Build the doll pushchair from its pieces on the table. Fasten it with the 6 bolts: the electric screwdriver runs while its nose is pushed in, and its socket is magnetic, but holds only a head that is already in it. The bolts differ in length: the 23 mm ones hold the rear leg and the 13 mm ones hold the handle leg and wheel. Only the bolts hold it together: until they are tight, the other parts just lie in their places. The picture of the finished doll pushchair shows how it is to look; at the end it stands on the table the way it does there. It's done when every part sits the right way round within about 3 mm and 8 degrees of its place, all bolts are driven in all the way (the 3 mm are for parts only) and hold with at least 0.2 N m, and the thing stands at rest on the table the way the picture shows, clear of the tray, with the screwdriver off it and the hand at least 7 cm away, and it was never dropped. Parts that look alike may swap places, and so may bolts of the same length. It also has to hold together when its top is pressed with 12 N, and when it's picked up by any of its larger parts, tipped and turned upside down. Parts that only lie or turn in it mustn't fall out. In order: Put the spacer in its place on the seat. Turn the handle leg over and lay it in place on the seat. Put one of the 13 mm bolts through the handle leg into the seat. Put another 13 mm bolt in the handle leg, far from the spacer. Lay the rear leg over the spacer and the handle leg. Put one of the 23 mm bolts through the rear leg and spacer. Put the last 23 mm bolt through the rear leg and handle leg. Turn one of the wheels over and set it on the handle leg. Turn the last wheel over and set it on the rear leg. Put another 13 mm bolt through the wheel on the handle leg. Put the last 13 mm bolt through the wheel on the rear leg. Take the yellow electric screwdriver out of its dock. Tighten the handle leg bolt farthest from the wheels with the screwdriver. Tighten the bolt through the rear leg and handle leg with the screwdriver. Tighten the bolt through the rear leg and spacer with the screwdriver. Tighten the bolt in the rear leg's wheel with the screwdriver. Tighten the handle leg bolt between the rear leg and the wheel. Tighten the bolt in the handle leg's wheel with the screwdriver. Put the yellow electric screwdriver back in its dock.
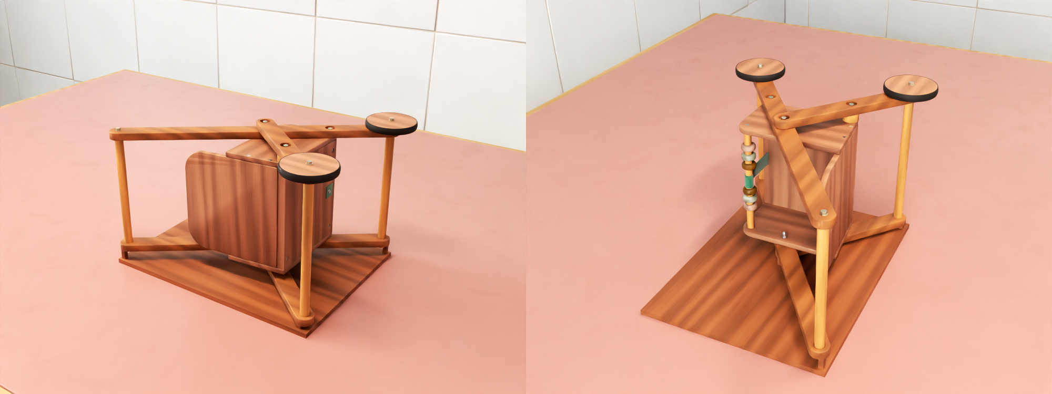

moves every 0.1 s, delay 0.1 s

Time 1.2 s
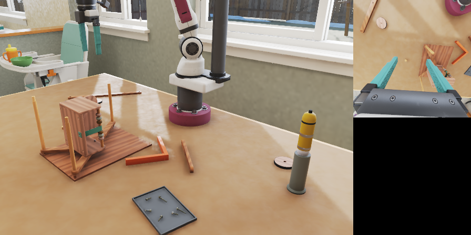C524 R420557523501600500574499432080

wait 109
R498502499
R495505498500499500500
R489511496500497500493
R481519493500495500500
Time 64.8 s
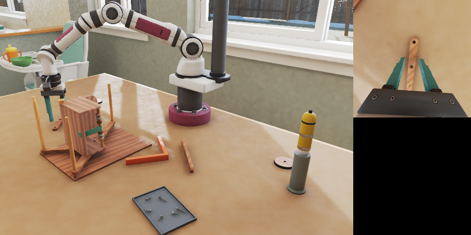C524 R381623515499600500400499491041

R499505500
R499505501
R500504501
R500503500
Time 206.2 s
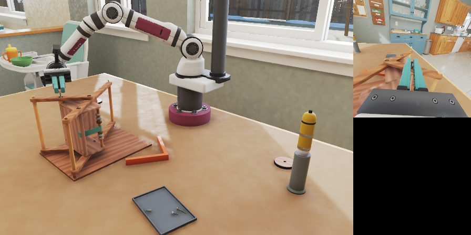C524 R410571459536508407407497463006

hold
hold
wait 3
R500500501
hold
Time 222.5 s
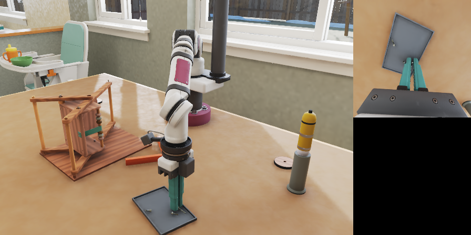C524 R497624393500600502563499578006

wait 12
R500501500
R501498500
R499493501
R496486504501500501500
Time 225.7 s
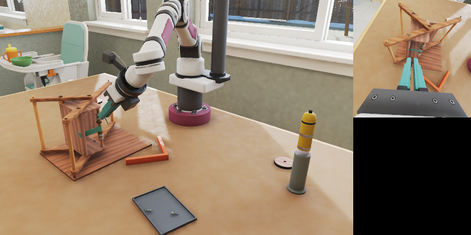C524 R443574437440560553563495578006

R467465526514501521500
R468470527514501523500
R471478525513500523500
R475490519512499521500
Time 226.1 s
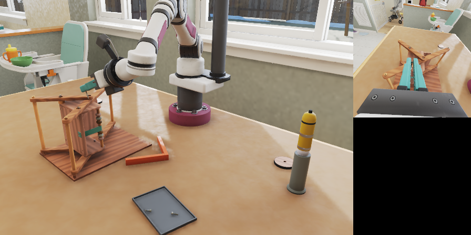C524 R431562447428532561564499577006

R482501513509499517500
R490507507506499511500
R495508503503499506500
hold
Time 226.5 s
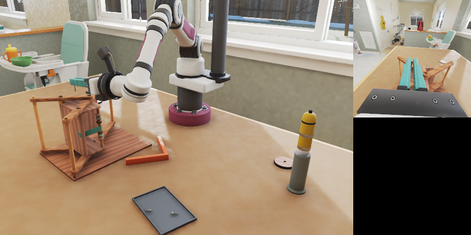C524 R424563451422508562563504578006

hold
hold
hold
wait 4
R501501501
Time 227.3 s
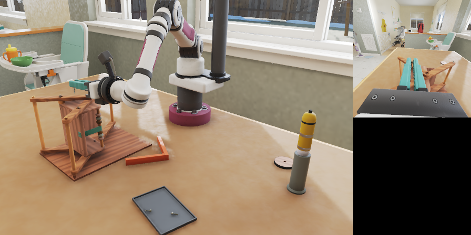C524 R424563451422508562563504578006

R502501502
R503501505
R504502509501500499500
R505503512
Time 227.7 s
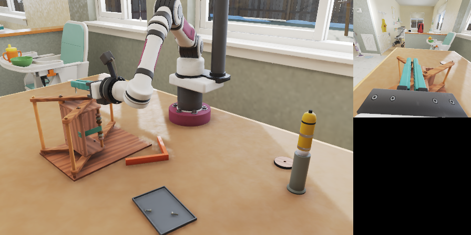C524 R425563454422508562562504578006

R507504514501501499500
R507504514501501499500
R507505513501501499500
R506505512501501499500
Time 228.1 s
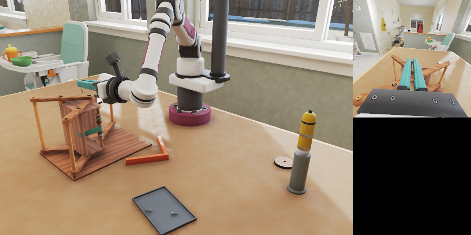C524 R428565459422508562562502578006

R505504512501500499500
R504504510501500499500
R502505505
R501505502
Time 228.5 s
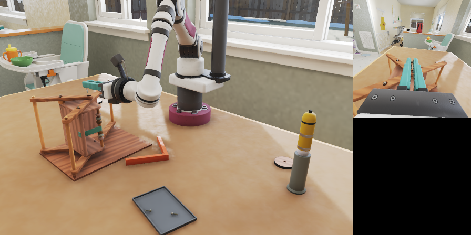C524 R430567463422508562562500578006

R501504500
R501503499
R500503499
hold
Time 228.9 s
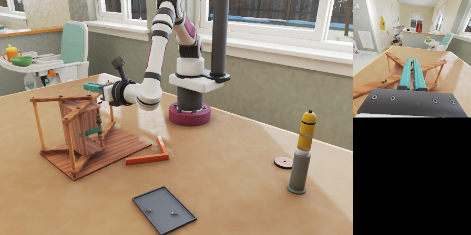C524 R430569463422508562563500578006

R500502501
R500502501
R500502500
hold
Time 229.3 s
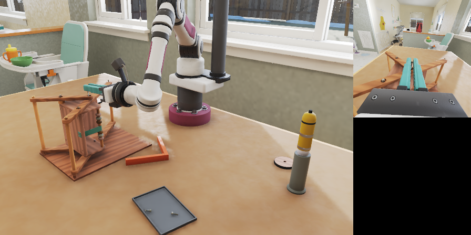C524 R430570463422508562563500578006

R500502500
R500502500
R500502500
hold
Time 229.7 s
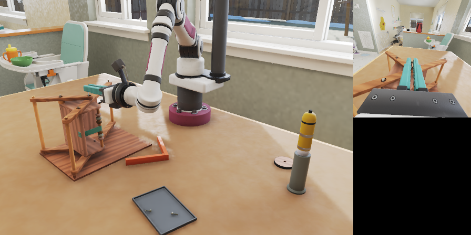C524 R430570463422507562563500578006

hold
hold
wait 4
R500501500
R500500500
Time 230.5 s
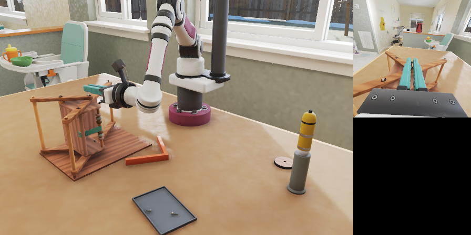C524 R430570463422507562563500578006

R501499500
R500498500
hold
R500499500
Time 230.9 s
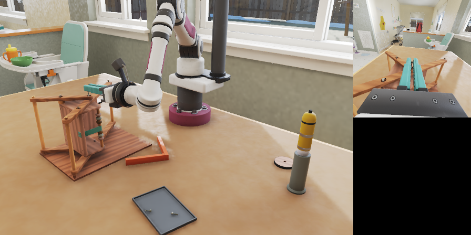C524 R430569463422508562563500578006

hold
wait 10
R500499500501500499500
R500500500
R500501500
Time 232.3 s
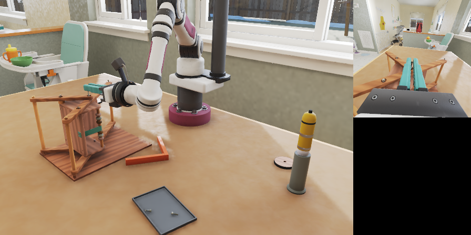C524 R430569463422508562563499578006

hold
R499501500
R500502500
R500502501
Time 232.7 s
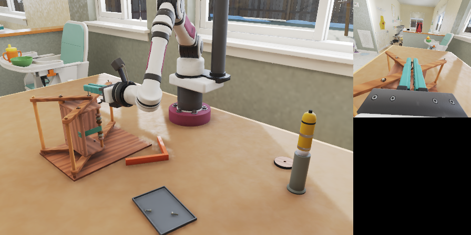C524 R430570463422508562563499578006

hold
R500502500
hold
hold
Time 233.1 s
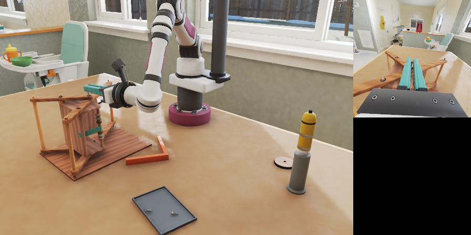C524 R430570463422507562563499578006

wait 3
R500501500
hold
R500500500
R500499500
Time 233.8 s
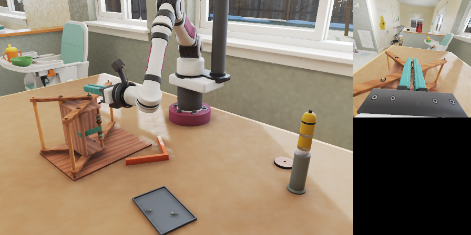C524 R430570463422508562563499578006

hold
R500498500
hold
hold
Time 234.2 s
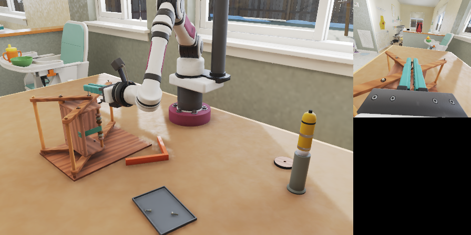C524 R430569463422508562563499578006

hold
hold
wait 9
R500499500
hold
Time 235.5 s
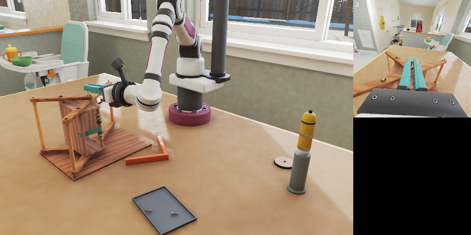C524 R430569463422508562563499578006

R500501500
hold
R500501500
R500502500
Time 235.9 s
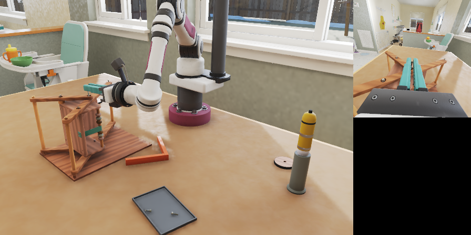C524 R430569463422508562563499578006

hold
R500502500
hold
hold
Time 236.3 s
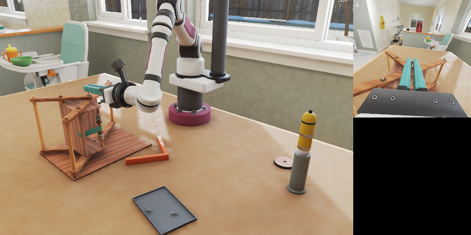C524 R430570463422508562563499578006

hold
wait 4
R500501500
R500500500
R500498500
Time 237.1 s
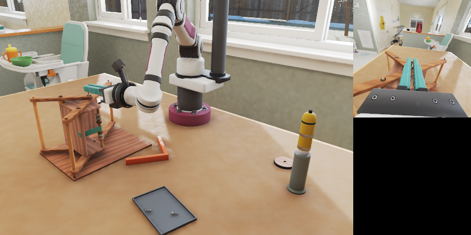C524 R430570463422508562563499578006

R500497500
hold
R500498499
hold
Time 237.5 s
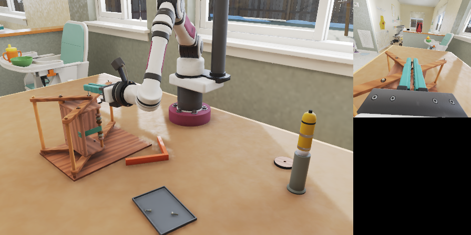C524 R430569463422508562563499578006

hold
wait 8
R500501501
hold
hold
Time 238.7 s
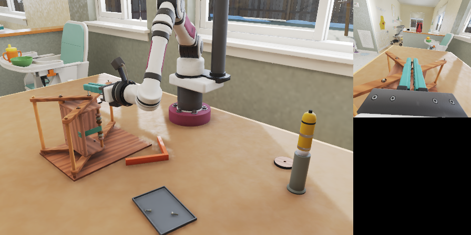C524 R430569463422508562563499578006

R499501500
hold
R500501500
R501501500
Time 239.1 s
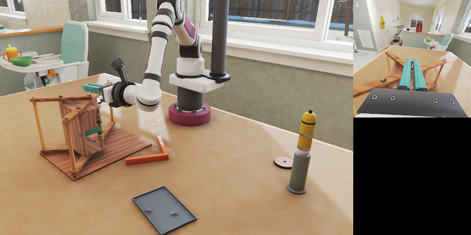C524 R430569463422508562563499578006

R501502500
R500502500
R500502499
hold
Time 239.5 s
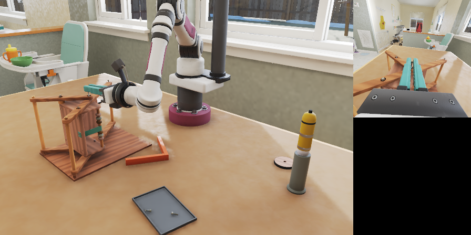C524 R430570463422508563563499578006

hold
hold
hold
hold
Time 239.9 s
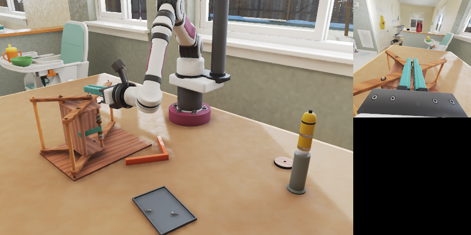C524 R430570463422508562563499578006

hold
hold
R500501501
hold
R500501500
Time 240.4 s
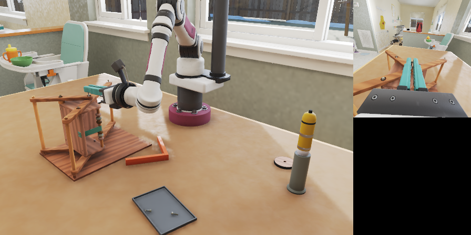C524 R430571463422508562563499578006

R500501500
R500502500
hold
R500501499
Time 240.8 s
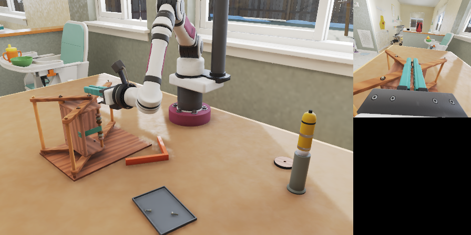C524 R430571463422508562563499578006

R500501499
R500502500
hold
R500501500
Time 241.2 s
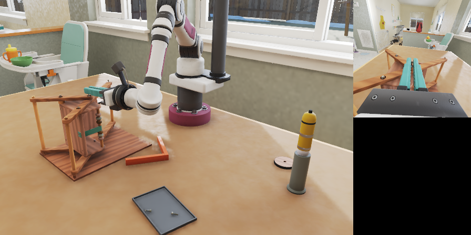C524 R430572463422508562563499578006

hold
hold
hold
hold
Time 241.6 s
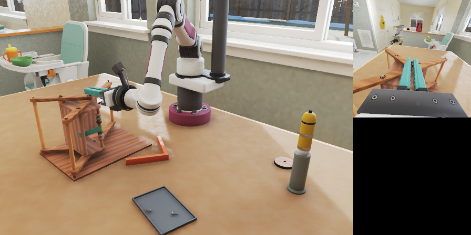C524 R430572463422508562563499578006

hold
hold
R500501500
R500502500
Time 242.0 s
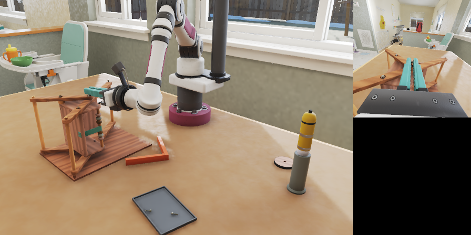C524 R430572463422508562563499578006

R500502500500500500514
R500502500500500500510
R500502500
hold
